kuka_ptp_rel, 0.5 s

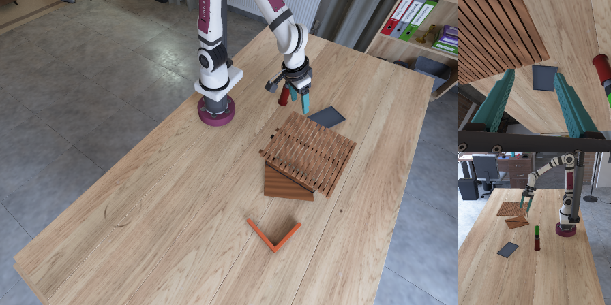R joints 6 -2 127 12 49 -94, 332 35 228, 27 26 -93, -84 54 -10, 56. Camera 410 -489 725, -28 41 -87, 82 57 0

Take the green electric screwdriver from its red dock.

PTP_REL {A1 -20.81, A2 1.42, A3 -2.94, A4 -6.88, A5 10.08, A6 -16.56}
